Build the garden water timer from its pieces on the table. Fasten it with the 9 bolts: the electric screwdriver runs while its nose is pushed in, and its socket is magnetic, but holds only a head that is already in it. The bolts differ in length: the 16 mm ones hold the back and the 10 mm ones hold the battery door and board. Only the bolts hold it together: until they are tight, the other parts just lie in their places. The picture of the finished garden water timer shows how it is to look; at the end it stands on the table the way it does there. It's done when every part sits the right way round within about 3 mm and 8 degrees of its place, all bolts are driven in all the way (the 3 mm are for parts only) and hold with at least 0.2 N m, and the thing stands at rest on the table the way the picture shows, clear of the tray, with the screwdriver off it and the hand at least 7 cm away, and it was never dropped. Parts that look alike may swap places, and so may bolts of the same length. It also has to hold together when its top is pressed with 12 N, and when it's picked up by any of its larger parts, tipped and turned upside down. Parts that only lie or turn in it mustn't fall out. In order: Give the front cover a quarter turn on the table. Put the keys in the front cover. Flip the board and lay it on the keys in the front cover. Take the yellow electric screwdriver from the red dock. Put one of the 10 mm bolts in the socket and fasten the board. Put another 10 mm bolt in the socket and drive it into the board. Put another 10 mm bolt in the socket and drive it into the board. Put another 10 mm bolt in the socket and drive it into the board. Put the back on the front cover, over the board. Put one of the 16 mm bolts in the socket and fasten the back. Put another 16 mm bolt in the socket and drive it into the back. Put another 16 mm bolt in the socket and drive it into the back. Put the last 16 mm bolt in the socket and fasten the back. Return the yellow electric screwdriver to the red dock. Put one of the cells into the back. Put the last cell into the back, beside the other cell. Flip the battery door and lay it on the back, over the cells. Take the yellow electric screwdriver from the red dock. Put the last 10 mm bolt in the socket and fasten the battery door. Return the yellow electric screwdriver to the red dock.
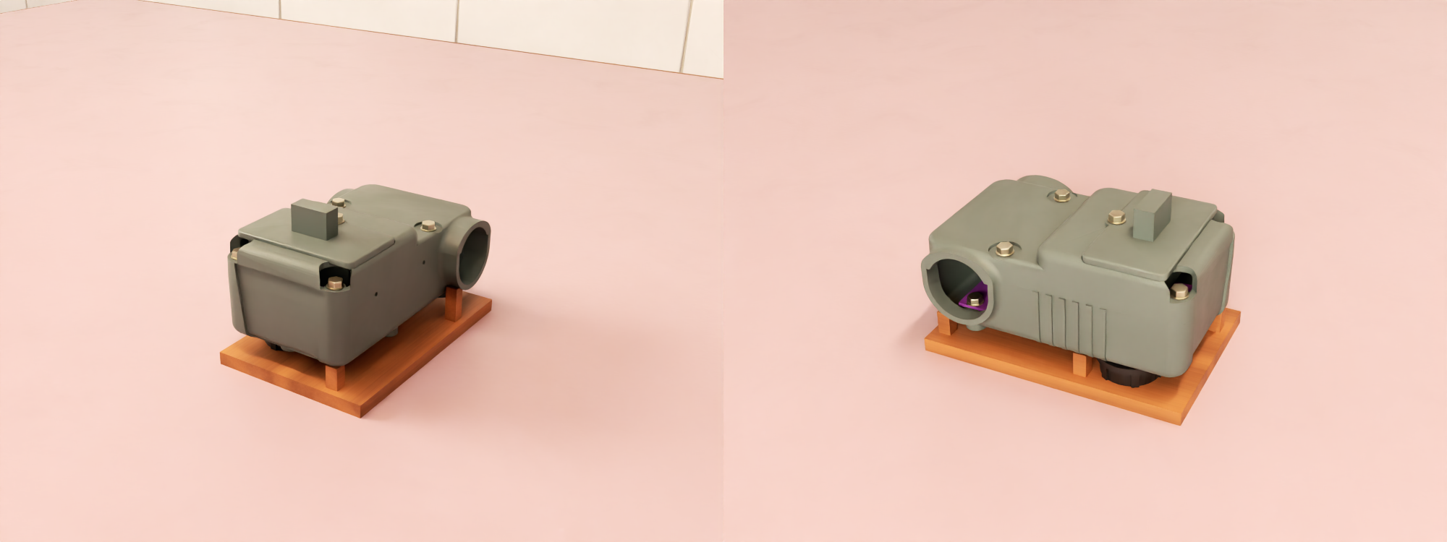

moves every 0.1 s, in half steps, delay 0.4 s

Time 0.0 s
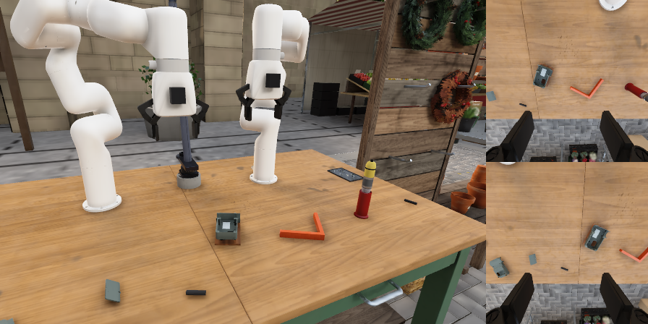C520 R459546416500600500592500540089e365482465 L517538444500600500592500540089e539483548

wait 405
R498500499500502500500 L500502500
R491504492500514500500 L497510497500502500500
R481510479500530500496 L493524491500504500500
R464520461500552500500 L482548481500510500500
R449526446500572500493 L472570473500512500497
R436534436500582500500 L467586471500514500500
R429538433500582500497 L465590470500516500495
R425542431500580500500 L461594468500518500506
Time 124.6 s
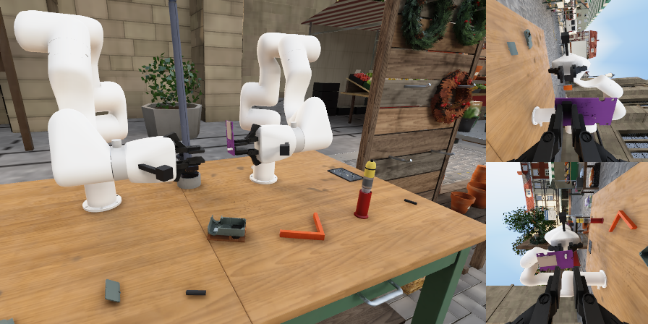C520 R473553402592500540500600500018e386483451 L498552421407508464489401508012e534481524

R448494443 L500580504519510419500
R460496455 L498588506524508419500
R475498472 L498590506525506421500
R490498487 L499590506522504427500
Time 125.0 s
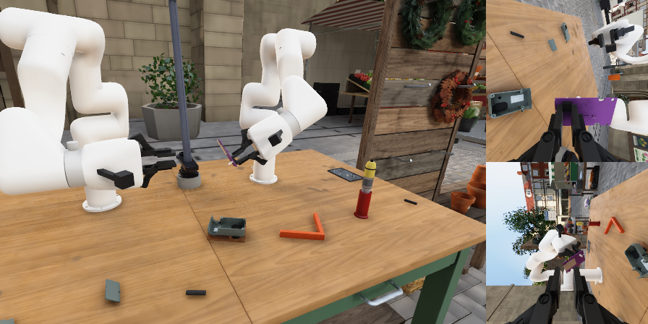C520 R458550385592500540500600500018e389486442 L498565424426561472434426512012e535481535

L502582505521504435500
R502500501 L504562506518502453500
L505536504512500471500
L503516503506500485500
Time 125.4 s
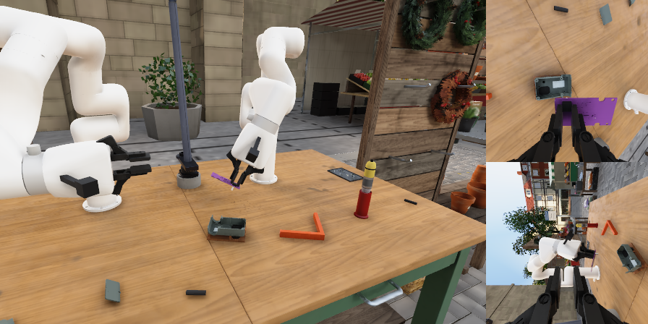C520 R451550378592500540500600500018e391488437 L499580424464592487407465508012e530481528

hold
hold
hold
hold
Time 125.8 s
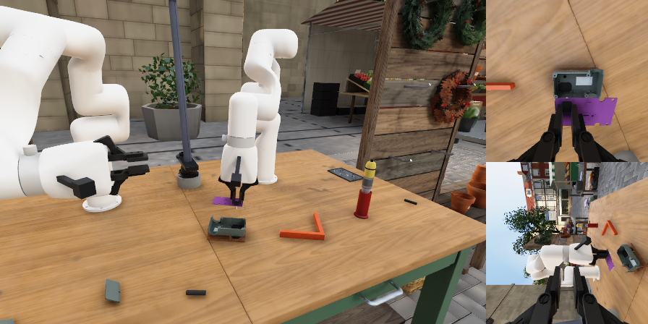C520 R450549377592500540500600500018e391488437 L499593425498600499400498508012e524483517

R500500500
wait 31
L501504498496500500500
L499508497491500501500
L501512498490500502500
L499512497488500502500
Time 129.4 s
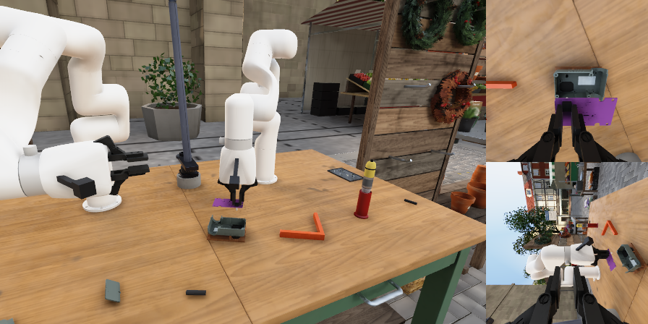C520 R450549377592500540500600500018e391488436 L499594425500600500400500508012e524483516

L502514496487500501500
L500514496484502502500
L501514494484500502500
L501512494484500502500
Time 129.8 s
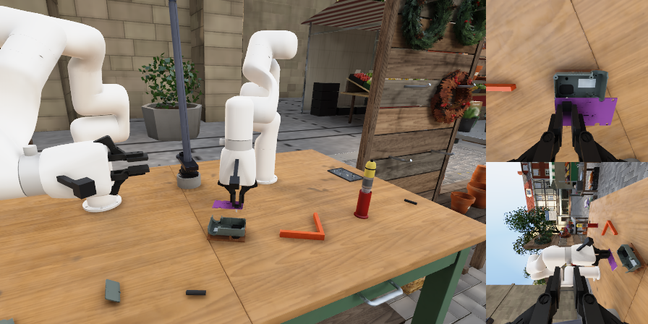C520 R450549377592500540500600500018e391488436 L499595425500600495400500508012e524483517

L501514494484500502500
L500516496483500504500
L502516496484500502500
L502514496484500502500
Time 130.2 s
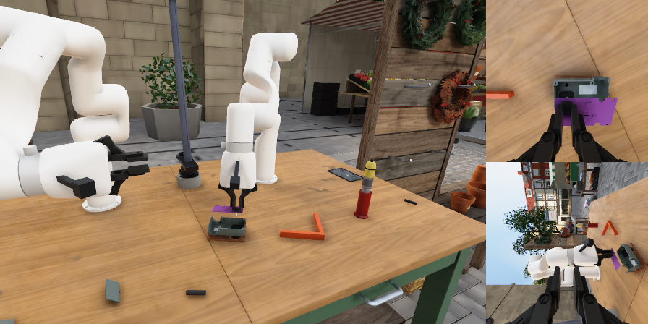C520 R450549377592500540500600500018e391488436 L499598424499599485400500508012e524482518

L500510496486500503500
L500510496488500502500
L501508494488500502500
L500510496490502502500
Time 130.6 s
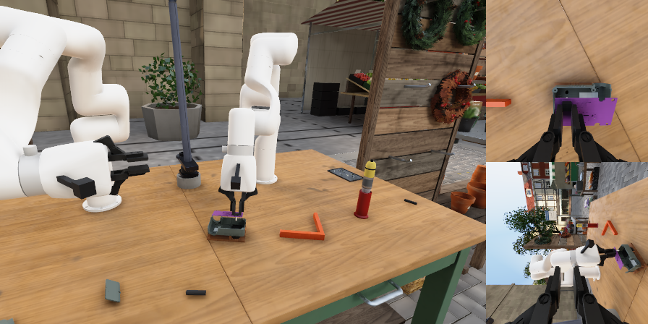C520 R450549377592500540500600500018e391488436 L499601423497596474400500508012e524482517

L500508500493502501500
hold
hold
hold
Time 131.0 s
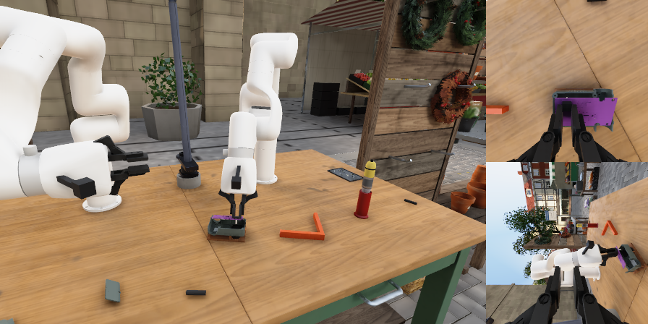C520 R450549377592500540500600500018e391488436 L499603421496593465400499508012e524483516

hold
hold
hold
L500500500
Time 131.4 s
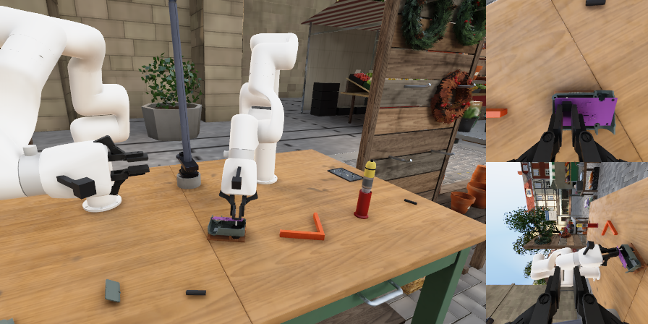C520 R450549377592500540500600500018e391488436 L499604421495592462400499509012e524483515

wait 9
L500502500
L500506500
L498510499
L498510499
L499512502
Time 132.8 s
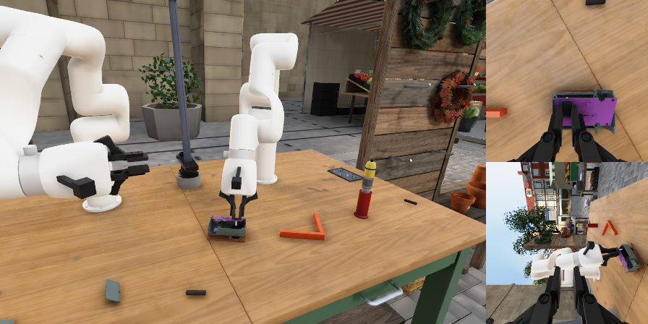C520 R450549377592500540500600500018e391488436 L499604422496592462400499509012e524483515

L501512503
L501512503
L502512501
L501510503
